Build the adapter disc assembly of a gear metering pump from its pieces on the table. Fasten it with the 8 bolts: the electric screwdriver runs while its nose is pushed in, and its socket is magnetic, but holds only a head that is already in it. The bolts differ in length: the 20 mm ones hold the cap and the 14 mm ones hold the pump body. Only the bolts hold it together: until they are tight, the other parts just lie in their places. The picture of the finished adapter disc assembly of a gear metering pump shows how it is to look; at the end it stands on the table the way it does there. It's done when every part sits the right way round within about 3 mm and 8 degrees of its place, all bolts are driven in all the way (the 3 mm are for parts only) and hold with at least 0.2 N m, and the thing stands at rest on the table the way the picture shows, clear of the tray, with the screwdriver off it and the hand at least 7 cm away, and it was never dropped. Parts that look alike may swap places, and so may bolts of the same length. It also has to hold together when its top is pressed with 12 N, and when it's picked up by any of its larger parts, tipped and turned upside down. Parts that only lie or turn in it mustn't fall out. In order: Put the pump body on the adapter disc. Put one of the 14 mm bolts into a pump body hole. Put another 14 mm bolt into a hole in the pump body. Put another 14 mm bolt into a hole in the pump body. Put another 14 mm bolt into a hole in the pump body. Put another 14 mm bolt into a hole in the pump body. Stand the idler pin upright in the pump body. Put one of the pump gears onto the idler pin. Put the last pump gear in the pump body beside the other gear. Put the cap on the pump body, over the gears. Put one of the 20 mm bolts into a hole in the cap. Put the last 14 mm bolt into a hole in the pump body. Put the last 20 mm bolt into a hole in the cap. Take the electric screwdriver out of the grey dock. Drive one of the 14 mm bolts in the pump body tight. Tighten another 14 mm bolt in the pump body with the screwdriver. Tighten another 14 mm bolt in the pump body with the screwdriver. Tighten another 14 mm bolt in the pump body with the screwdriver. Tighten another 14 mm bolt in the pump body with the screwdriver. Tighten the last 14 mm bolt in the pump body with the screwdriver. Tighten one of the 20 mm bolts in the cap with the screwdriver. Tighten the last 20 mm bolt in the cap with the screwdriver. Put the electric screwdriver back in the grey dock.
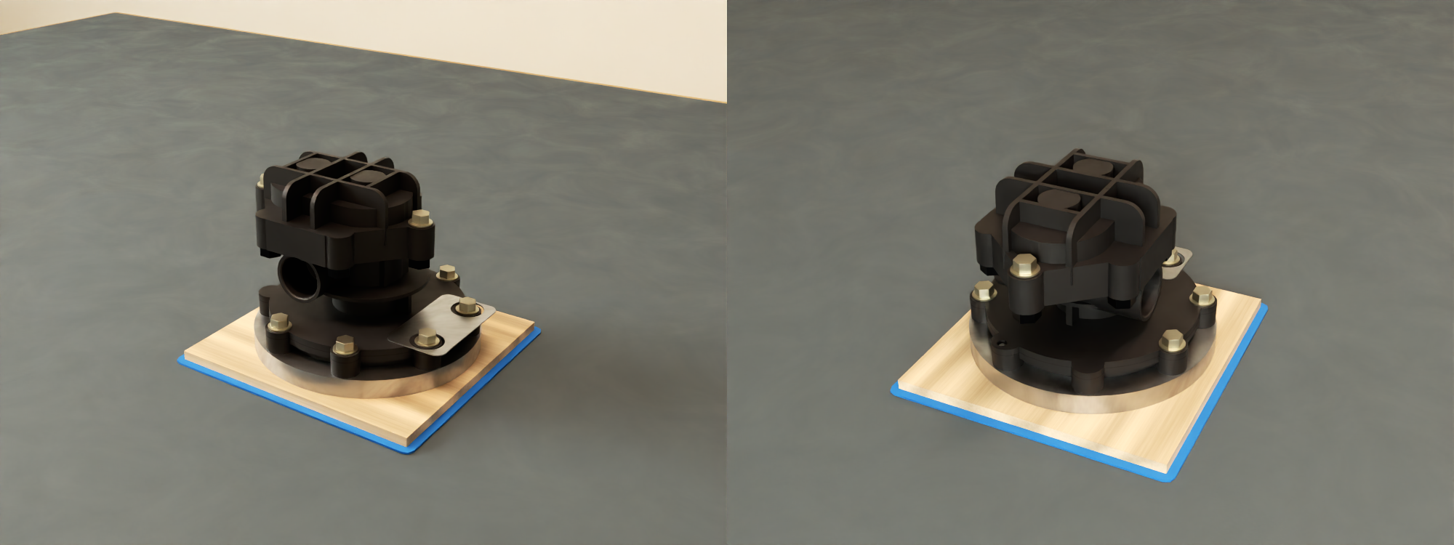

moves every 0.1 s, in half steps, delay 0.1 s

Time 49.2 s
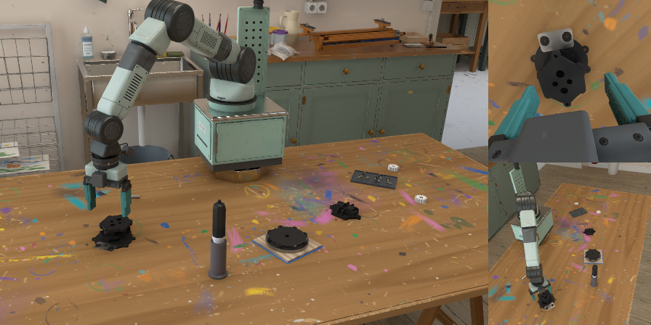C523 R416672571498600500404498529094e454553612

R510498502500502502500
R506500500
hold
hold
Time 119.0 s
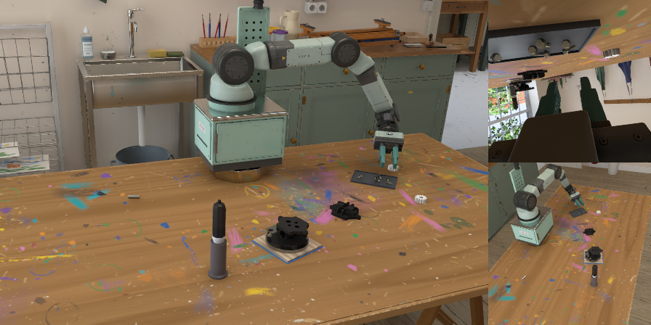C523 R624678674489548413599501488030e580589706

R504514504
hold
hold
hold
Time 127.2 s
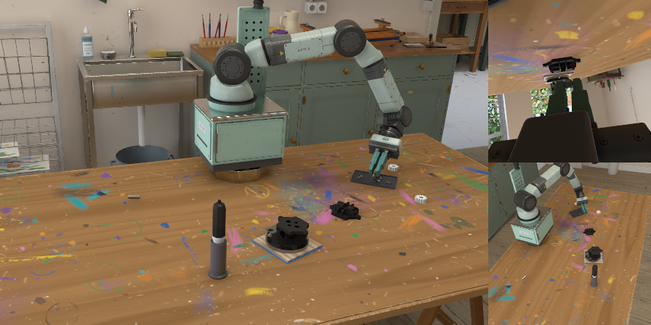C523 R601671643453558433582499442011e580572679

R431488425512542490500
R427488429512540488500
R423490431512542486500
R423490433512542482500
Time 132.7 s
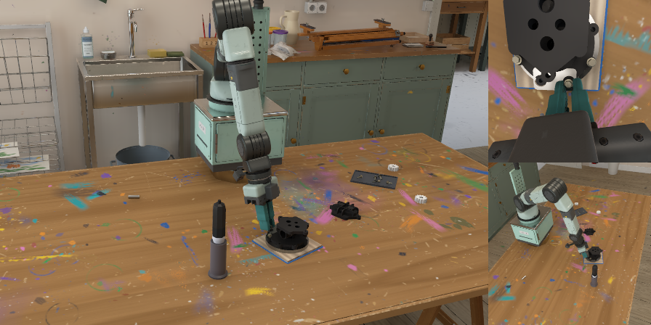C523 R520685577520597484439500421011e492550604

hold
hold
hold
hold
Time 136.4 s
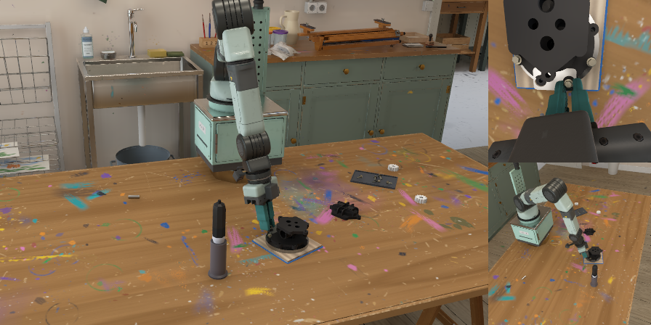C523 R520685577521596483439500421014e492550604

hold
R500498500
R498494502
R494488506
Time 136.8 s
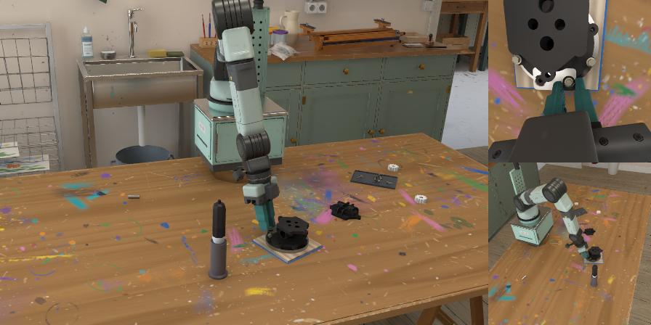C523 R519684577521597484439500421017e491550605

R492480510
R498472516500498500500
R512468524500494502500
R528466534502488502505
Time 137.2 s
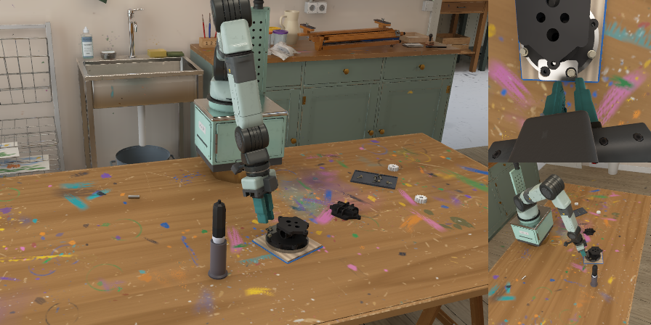C523 R520679580520597484440499420017e492544608

R548468542504484502500
R568472551504480504504
R577480555504478506500
R581484559504478508500
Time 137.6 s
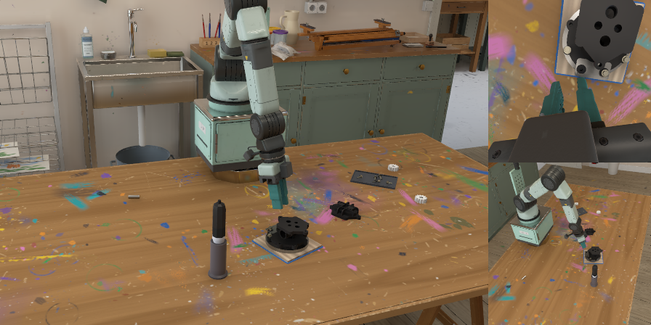C523 R533673591519598489452500412021e503538614

R579488561506476510500
R577490563506476512503
R575494565506476514500
R573496567504476516505
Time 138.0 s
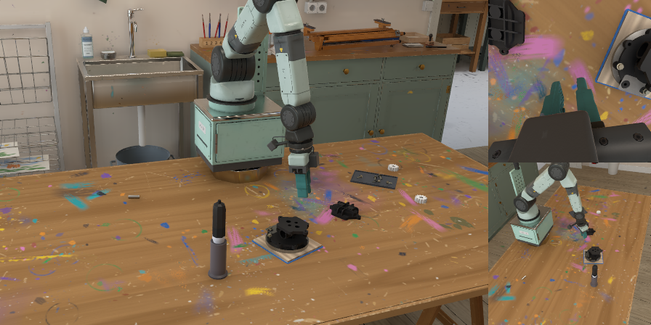C523 R550671605512599496469500405024e523535623

R573496569504476518500
R569498569504476518500
R565500571504478520500
R563500573504478522503
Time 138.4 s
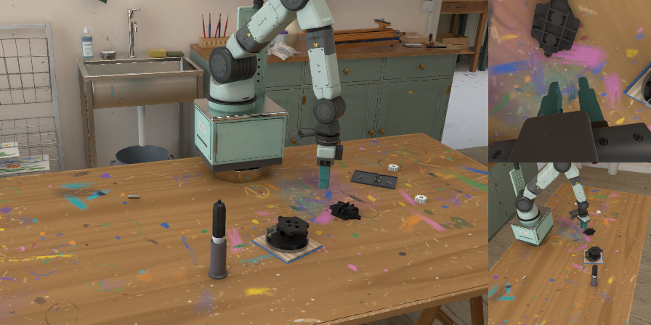C523 R565670620498600500486499401026e541535637

R563500577504476524500
R561504577502476526500
R561506581500476528500
R555506579498478528500
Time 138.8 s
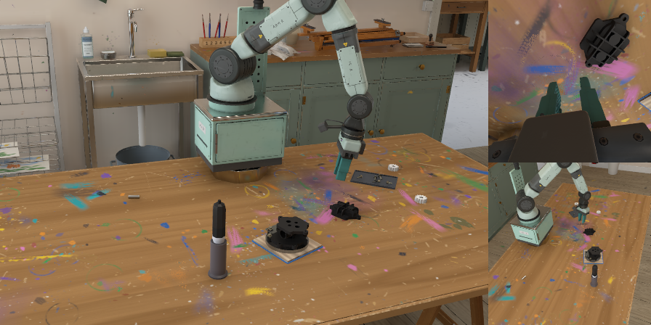C523 R578671637479598499504500400029e556540651

R555506583498476530500
R547508578496478532504
R543512580494478534500
R541514582492478534500
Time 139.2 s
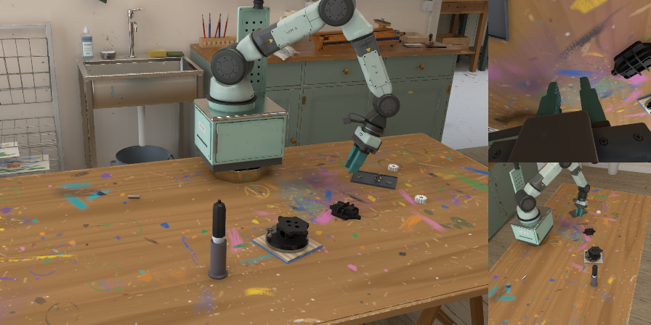C523 R590673657454588488523499403033e569552666

R541514586492476536497
R537516580490478536500
R531520572488480534500
R525524560488484528500
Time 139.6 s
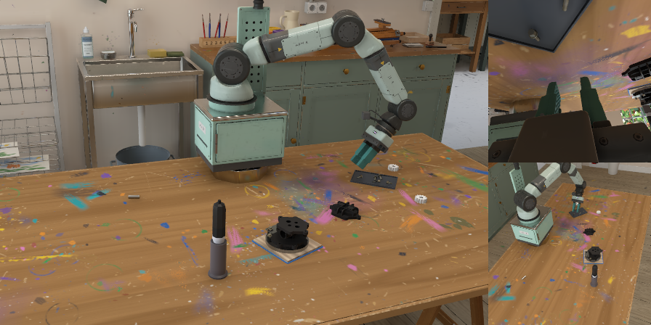C523 R597676672438574475537500407030e580571682

R520526546492488520500
R514524530494492514500
R508518516496494508500
R502512506
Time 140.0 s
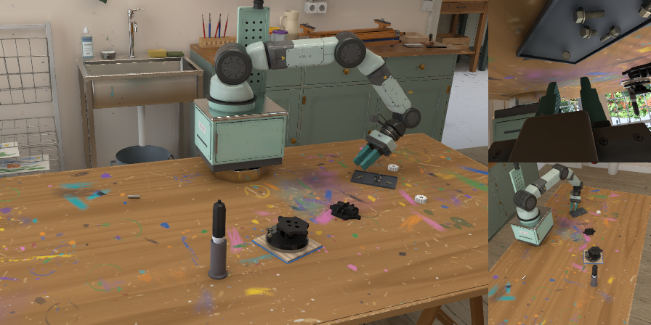C523 R600680680432565466544499410030e582586690

R500506500
hold
hold
hold
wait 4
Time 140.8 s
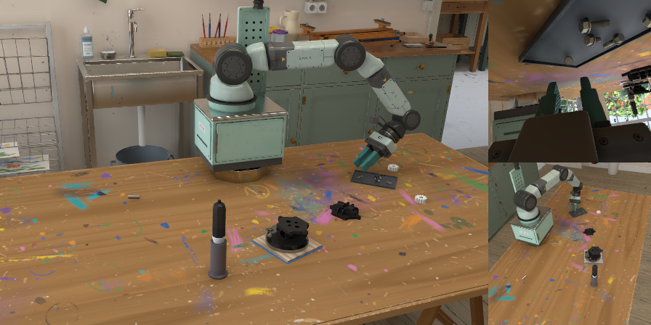C523 R600681680432565466544499410030e582587690

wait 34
R500502500500500502495
R502506500
R504512498500500500488
R504520496500498500500
R502524496
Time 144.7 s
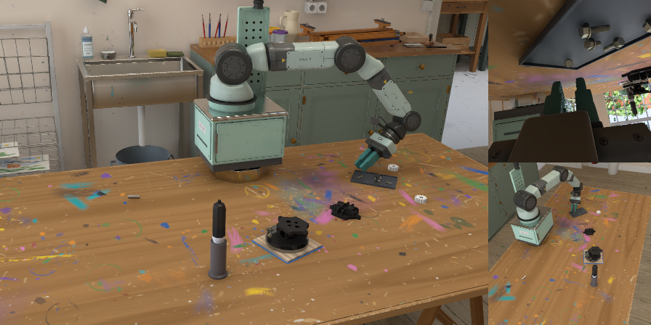C523 R601683679431564466544500410018e583590690

R502522498
R500520500
R500514500502500500500
R500512498502500500503
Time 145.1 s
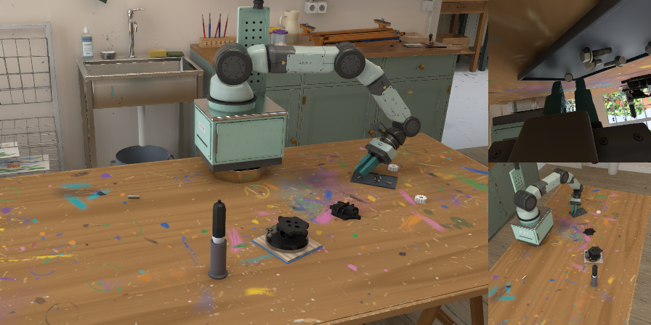C523 R601688679431564466545500411018e583594690

R502508498500500500500
R502504500
R500502500500500500496
hold
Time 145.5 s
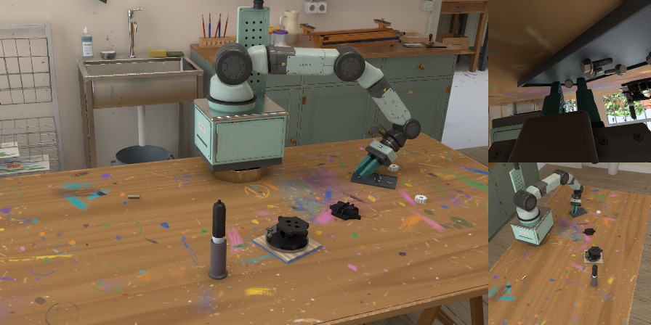C523 R601689679431564466545500411021e583595690

R500502500500500500479
hold
hold
hold
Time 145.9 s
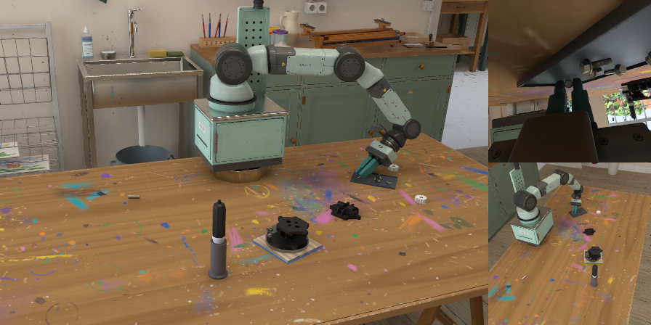C523 R601689679431564466545500411011e583595690

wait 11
R500496502
R500490500
R498480496502504498500
R494472490502510496500
R492464478502520492500
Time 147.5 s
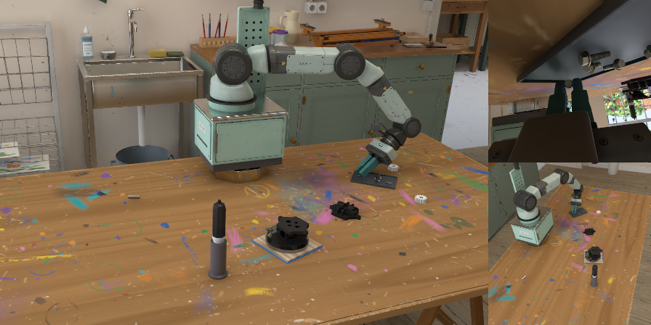C523 R601686678431565468543501410011e583590688

R490462468504530488500
R486468456506540482500
R483472444506548478500
R481474436502554474500
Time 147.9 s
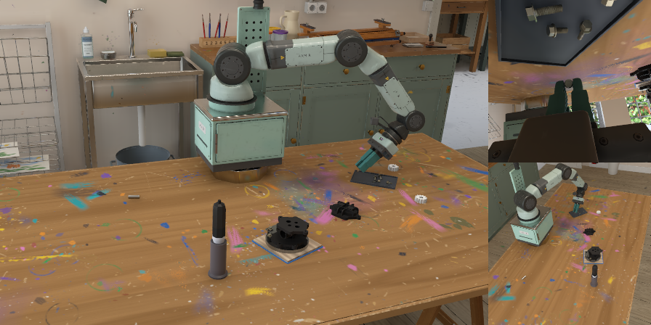C523 R598679670433573487520500402011e580575674

R479478436500558474500
R479482434498556474500
R481486430494558474500
R483488432492556476500
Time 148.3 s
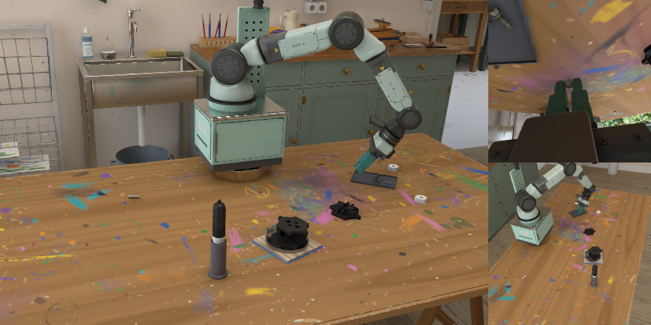C523 R594674656449585512477500403011e572560658

R481490428488556476500
R477492428486556478500
R473494432484556480500
R471494428482558480500
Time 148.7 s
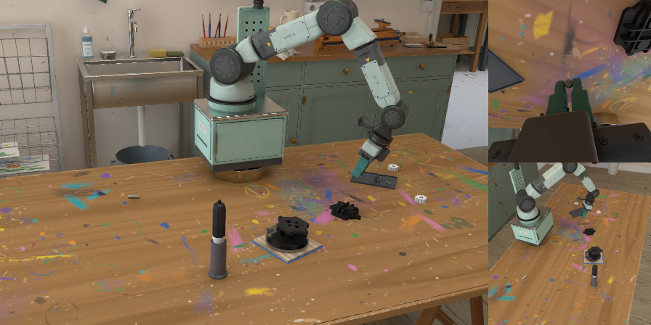C523 R589672640472594521438499421011e562550648

R471492426480556482500
R467492424478556486500
R465496422476556490500
R463498424476556492500
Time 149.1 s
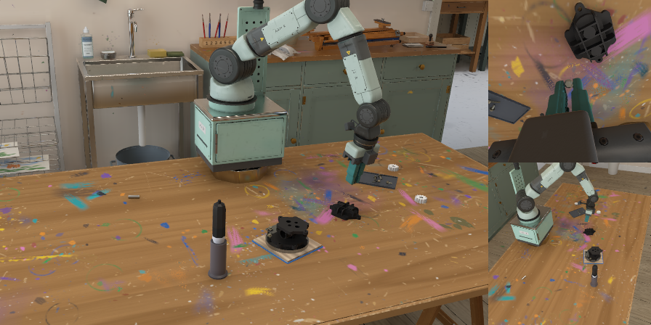C523 R582671622493599512409499460011e554543643

R463500424474556492500
R459500424472556496500
R457498428474556500500
R451500428474558502500
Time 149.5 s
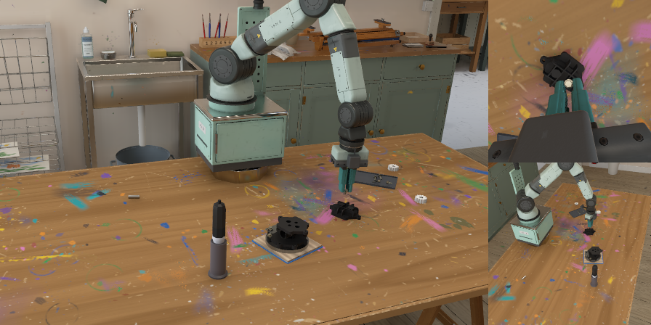C523 R574671607498600496400498496011e553541644

R449504429474558504500
R447506429474556508500
R449506433474554512500
R447510437476554514500
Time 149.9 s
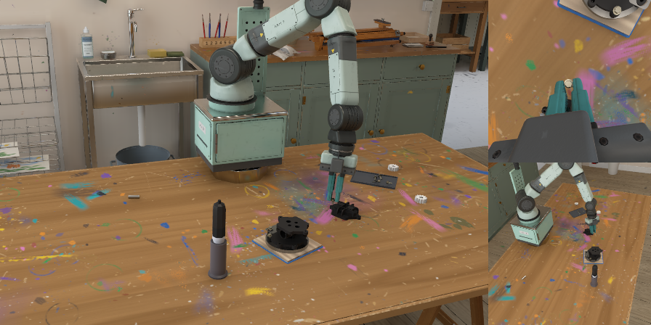C523 R563672592489597480408498539011e561548648

R445514439478554514500
R451522448484544514500e548578510
R456528456488536512500
R466528468492524508500
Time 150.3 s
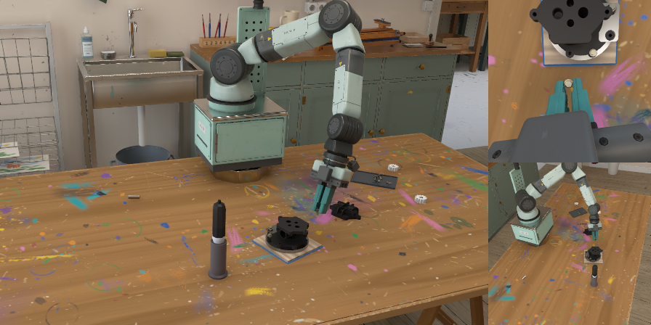C523 R552676579471592473428497570011e570564650

R474526480494512506500
R484520490498506502500
R492512494500502500500
R496506496
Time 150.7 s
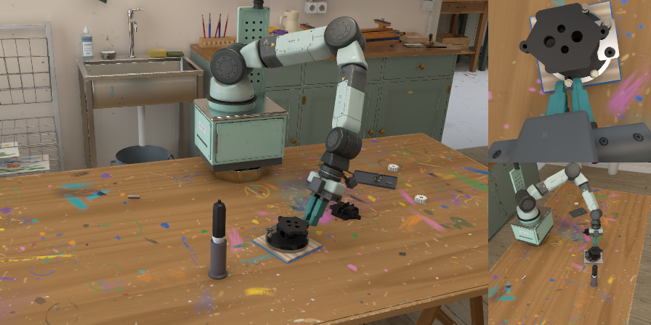C523 R547680575465590473436498577011e572570648

hold
hold
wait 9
R500502500
hold
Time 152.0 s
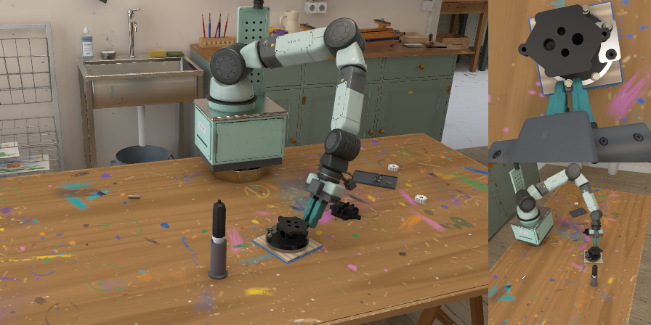C523 R546681575465590473435498576011e571570647

R500504500
R498506500
R498508498
R498508498
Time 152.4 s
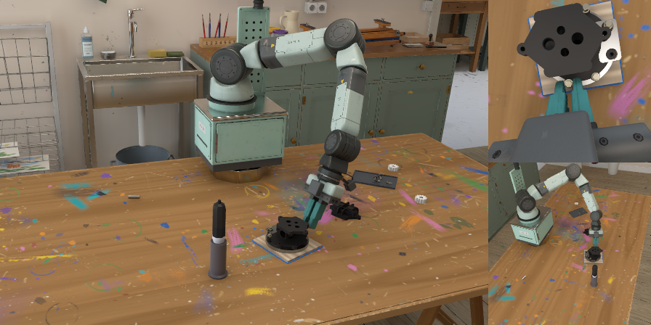C523 R546682575465590473435498576011e572571647

R500506500
R500504500
R500504500
R500504500
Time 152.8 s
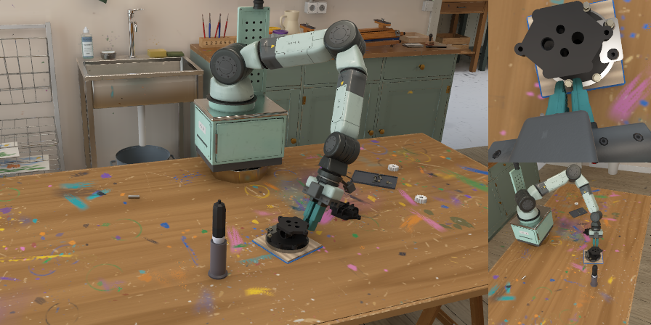C523 R546683575465590473435498576011e572571646

R500504502
hold
R500504502
R500500500
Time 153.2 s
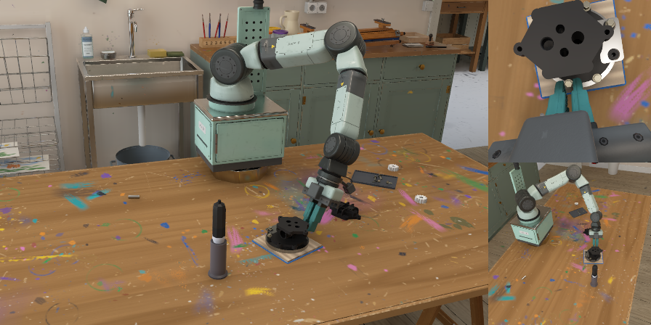C523 R546684575465590473435498576011e572572647

hold
hold
hold
hold
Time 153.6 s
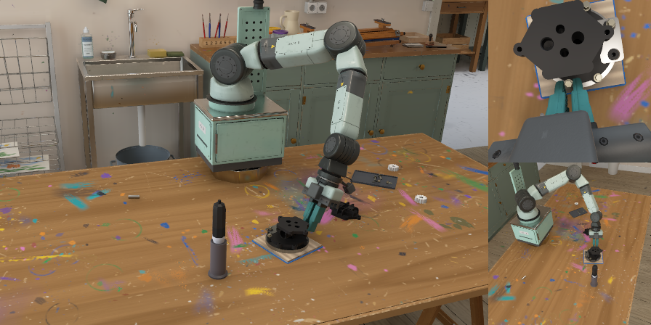C523 R546684575465590473435498576011e572572646

hold
hold
R500500502
R500498502
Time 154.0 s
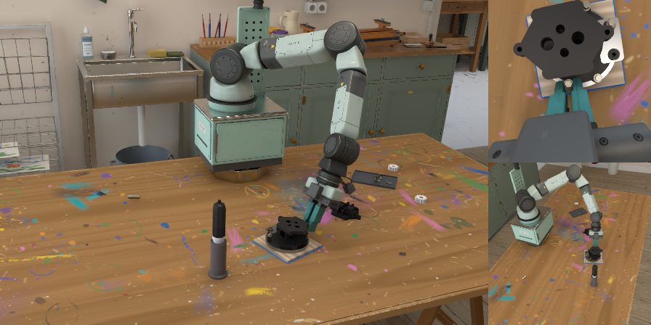C523 R546684575465590473435498576011e572572646

hold
R500500502
R500502500
R500504500
R498506500
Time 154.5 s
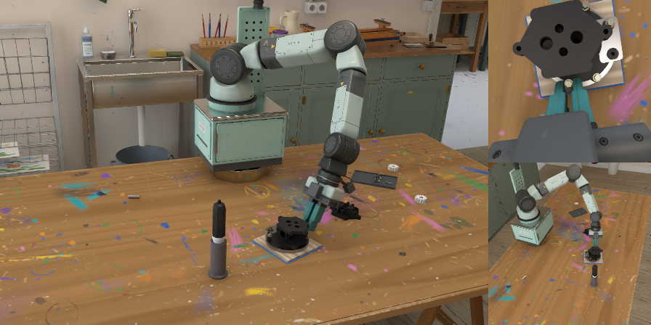C523 R546684575465590473435498576011e572572647

R500500500
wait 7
R498498500
hold
R500498498
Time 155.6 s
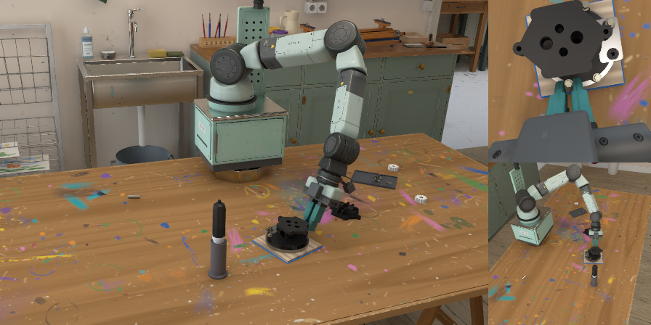C523 R546683575465590473435498576011e572571646

R500500498
hold
R500504500
R500504500
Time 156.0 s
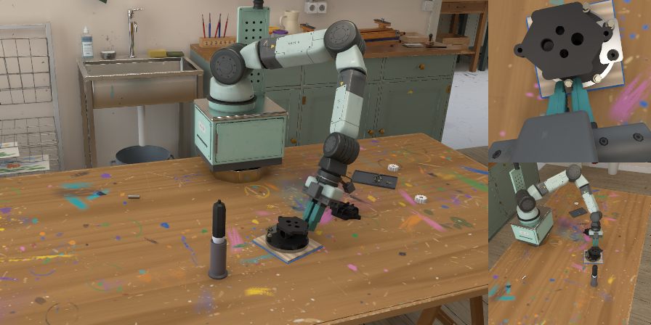C523 R546683575465590473435498576011e572571646

R500504500
hold
hold
R498502500
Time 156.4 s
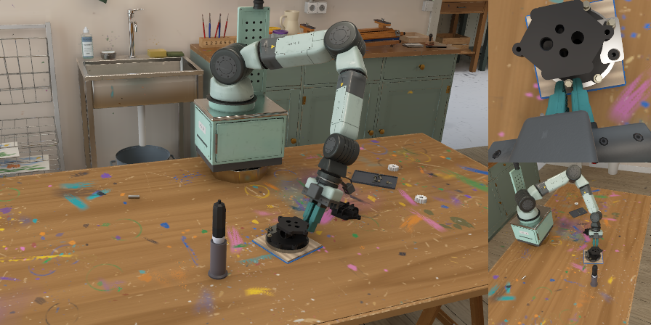C523 R546684575465590473435498576011e572572646

R500504500
R500504500
R500506500
hold
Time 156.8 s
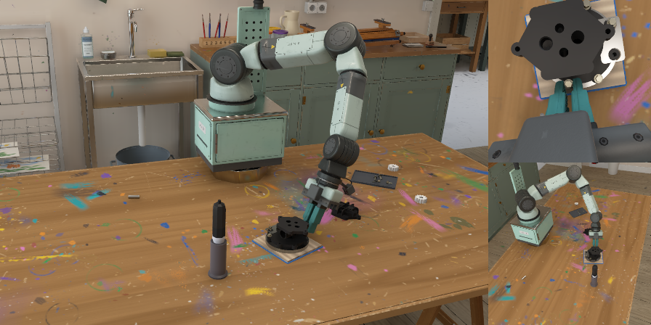C523 R546685575465590473435498576011e572573646

R500502500
hold
hold
hold
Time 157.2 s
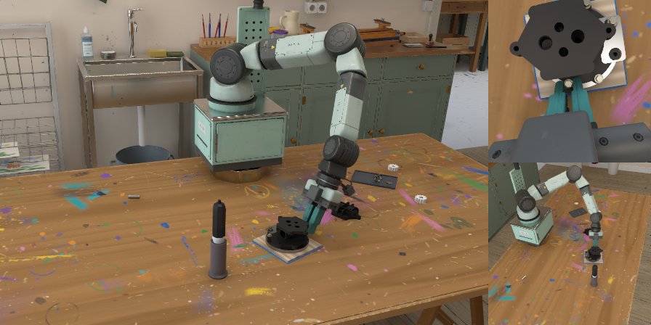C523 R546685575465590473435498576011e572573646

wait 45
R500500500500500500515
R500500500500500500506
hold
hold
